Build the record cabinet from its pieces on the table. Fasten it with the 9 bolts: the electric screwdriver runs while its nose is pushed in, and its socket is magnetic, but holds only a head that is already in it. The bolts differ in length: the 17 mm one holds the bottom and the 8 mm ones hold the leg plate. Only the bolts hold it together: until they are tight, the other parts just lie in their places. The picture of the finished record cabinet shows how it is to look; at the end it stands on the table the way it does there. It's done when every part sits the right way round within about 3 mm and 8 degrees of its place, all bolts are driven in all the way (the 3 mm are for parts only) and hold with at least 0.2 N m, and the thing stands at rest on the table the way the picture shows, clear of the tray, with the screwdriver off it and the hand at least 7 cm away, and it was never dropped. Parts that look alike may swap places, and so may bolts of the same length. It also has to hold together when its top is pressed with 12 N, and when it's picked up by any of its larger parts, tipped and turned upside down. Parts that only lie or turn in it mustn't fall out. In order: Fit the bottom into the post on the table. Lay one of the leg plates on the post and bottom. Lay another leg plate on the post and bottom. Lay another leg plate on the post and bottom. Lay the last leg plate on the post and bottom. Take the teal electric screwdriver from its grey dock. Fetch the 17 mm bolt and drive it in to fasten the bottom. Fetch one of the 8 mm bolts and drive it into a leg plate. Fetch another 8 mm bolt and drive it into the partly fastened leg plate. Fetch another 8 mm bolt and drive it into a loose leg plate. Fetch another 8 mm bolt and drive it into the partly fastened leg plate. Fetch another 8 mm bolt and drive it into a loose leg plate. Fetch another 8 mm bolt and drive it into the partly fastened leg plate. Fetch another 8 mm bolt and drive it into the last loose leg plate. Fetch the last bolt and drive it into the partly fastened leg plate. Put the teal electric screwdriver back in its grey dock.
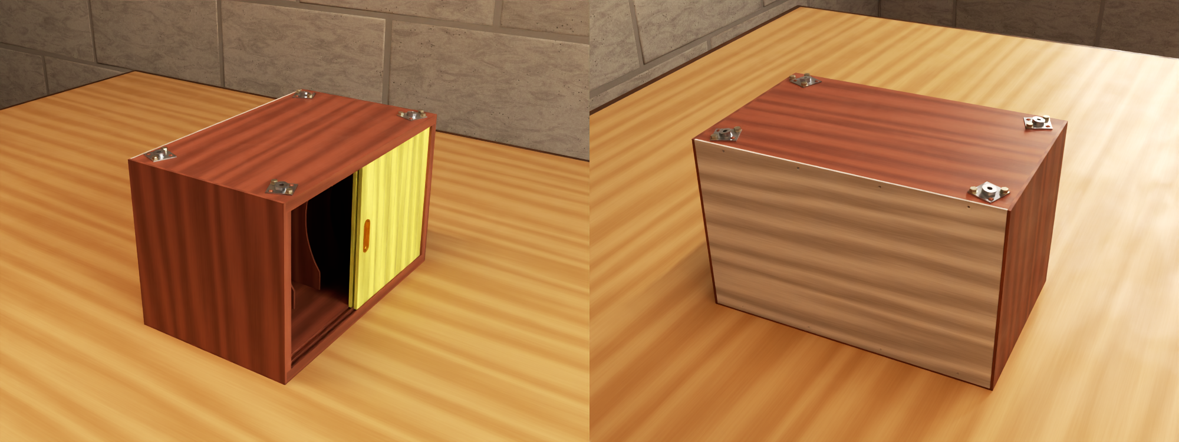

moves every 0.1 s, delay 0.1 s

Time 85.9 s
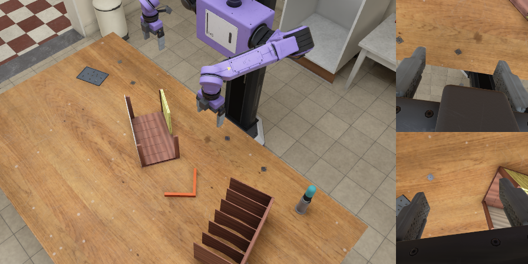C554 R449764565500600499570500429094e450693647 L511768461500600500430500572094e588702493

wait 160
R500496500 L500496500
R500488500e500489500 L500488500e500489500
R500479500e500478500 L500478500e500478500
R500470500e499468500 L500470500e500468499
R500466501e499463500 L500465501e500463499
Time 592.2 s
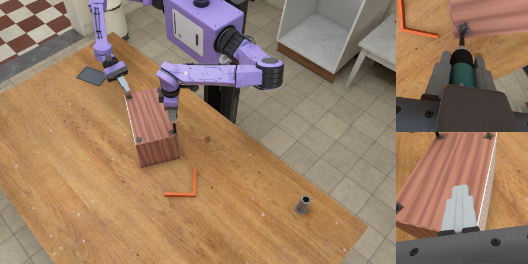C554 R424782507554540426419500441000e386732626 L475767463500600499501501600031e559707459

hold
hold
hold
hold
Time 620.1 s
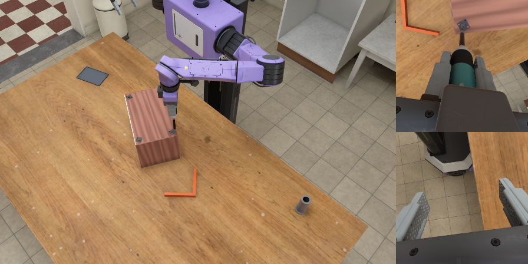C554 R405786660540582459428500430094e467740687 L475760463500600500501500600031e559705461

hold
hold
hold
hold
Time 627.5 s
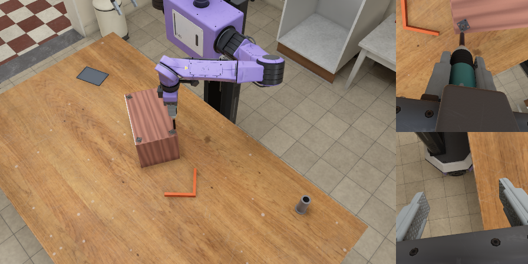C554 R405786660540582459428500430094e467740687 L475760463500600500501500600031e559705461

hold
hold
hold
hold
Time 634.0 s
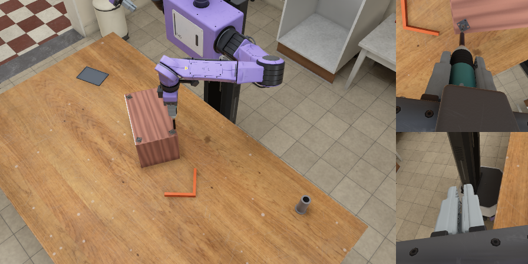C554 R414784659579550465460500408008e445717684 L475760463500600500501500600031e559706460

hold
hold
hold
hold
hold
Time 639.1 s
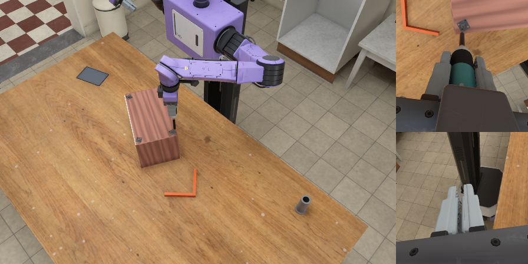C554 R414784659579550465460500408008e445717684 L475760463500600500501500600031e559706460

hold
hold
hold
hold
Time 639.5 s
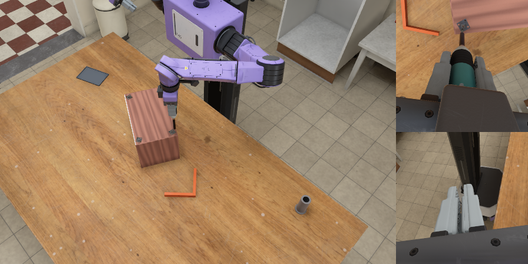C554 R414784659579550465460500408008e445717684 L475760463500600500501500600031e559706460

hold
hold
hold
hold
hold
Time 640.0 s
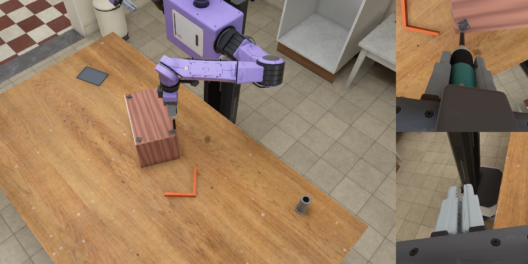C554 R414784659579550465460500408008e445717684 L475760463500600500501500600031e559706460

hold
hold
hold
hold
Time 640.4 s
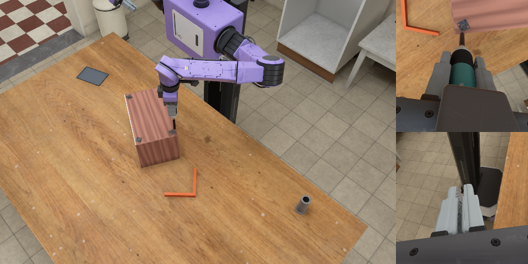C554 R414784659579550465460500408008e445717684 L475760463500600500501500600031e559706460

hold
hold
hold
hold
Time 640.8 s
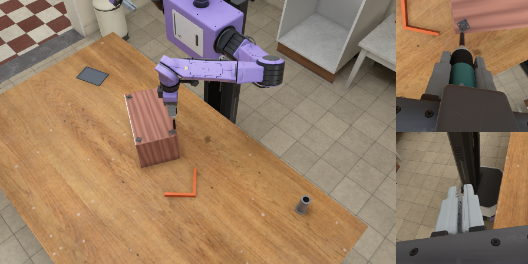C554 R414784659579550465460500408008e445717684 L475760463500600500501500600031e559706460

hold
hold
hold
hold
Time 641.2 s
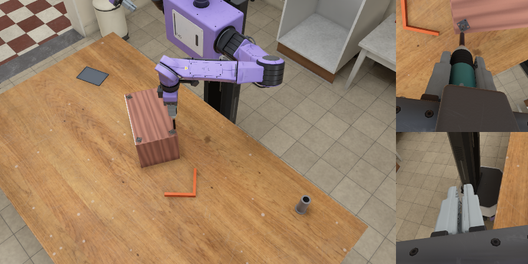C554 R414784659579550465460500408008e445717684 L475760463500600500501500600031e559706460

hold
hold
hold
hold
hold
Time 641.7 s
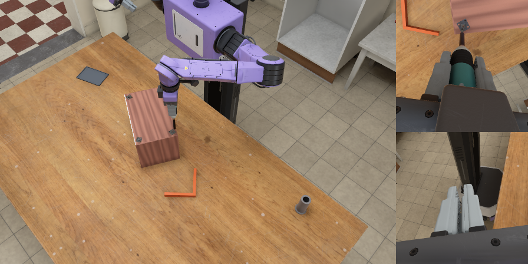C554 R414784659579550465460500408008e445717684 L475760463500600500501500600031e559706460

hold
hold
hold
hold
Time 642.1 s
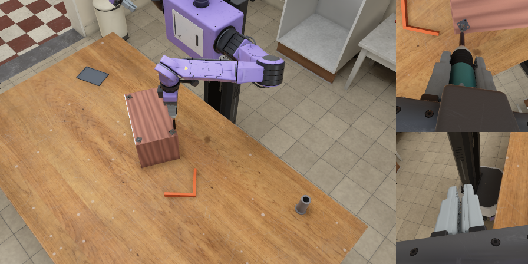C554 R414784659579550465460500408008e445717684 L475760463500600500501500600031e559706460

hold
hold
hold
hold
hold
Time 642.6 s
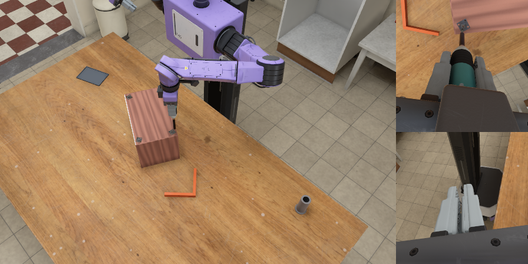C554 R414784659579550465460500408008e445717684 L475760463500600500501500600031e559706460

hold
hold
hold
hold
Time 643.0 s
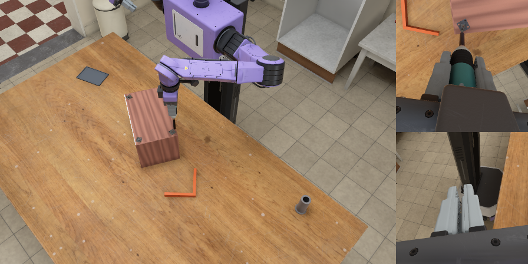C554 R414784659579550465460500408008e445717684 L475760463500600500501500600031e559706460

hold
hold
hold
hold
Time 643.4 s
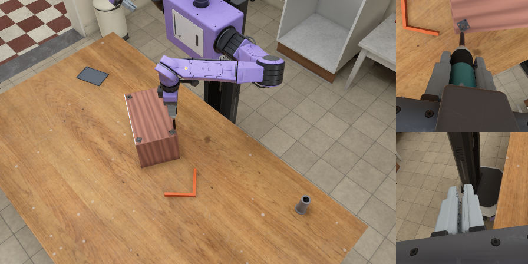C554 R414784659579550465460500408008e445717684 L475760463500600500501500600031e559706460

hold
hold
hold
hold
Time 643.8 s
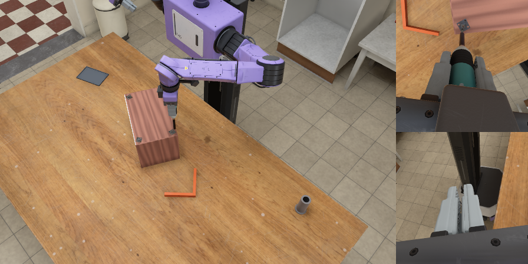C554 R414784659579550465460500408008e445717684 L475760463500600500501500600031e559706460

hold
hold
hold
hold
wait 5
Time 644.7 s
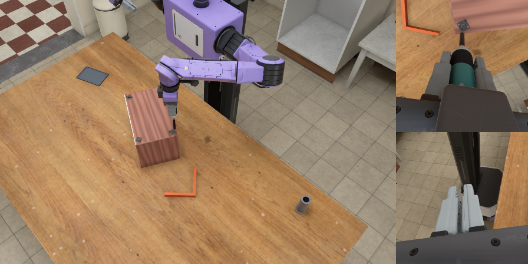C554 R414784659579550465460500408008e445717684 L475760463500600500501500600031e559706460

hold
hold
hold
hold
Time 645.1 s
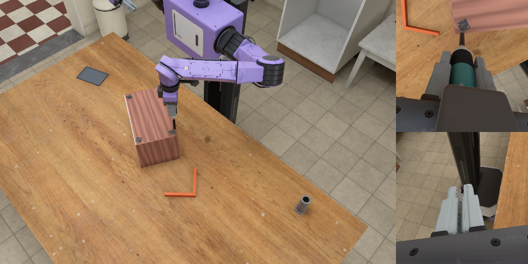C554 R414784659579550465460500408008e445717684 L475760463500600500501500600031e559706460

hold
hold
hold
hold
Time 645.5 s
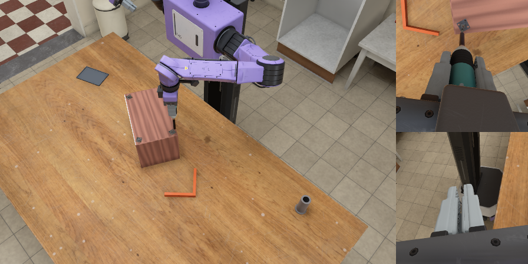C554 R414784659579550465460500408008e445717684 L475760463500600500501500600031e559706460

hold
hold
hold
hold
